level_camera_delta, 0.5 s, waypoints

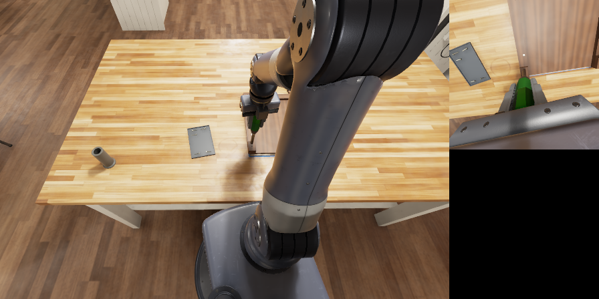R 105 564 441, 0 100 0, 99 0 16, 30. Base. Camera 1481, 0 86 52, 100 0 0

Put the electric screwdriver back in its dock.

R495488500500500501470 B500500500
